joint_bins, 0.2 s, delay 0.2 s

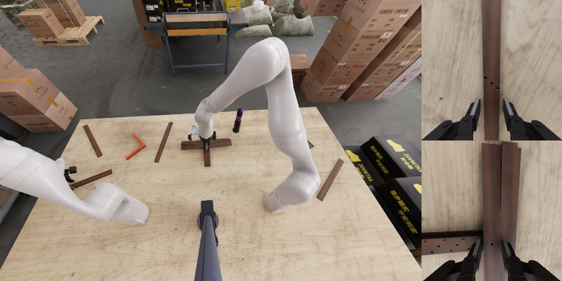R joints 39 40 -10 107 25 31 23, 409 -16 44, 13 -1 -99, 99 1 13, 33. L joints -65 37 2 115 -3 28 137, 222 699 36, 0 1 -100, -93 -37 -1, 38. Camera -89 -5 814, 56 -4 -83, -7 -100 0

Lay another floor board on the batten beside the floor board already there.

128 128 128 128 128 128 128 98 128 128 128 128 128 128 128 114
